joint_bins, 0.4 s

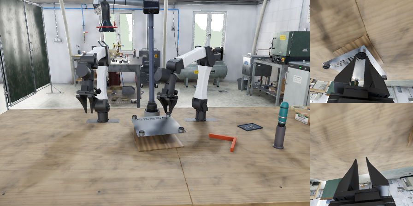R joints -5 -17 114 60 90 0, 308 -320 142, 38 -3 -92, 8 100 0, 25. L joints 54 -9 116 55 96 20, 219 83 107, 26 -20 -94, 56 83 -2, 26. Camera 1451 -45 502, -96 4 -27, 4 100 0

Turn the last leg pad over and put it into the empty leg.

128 128 128 128 128 128 86 128 128 130 126 128 128 81
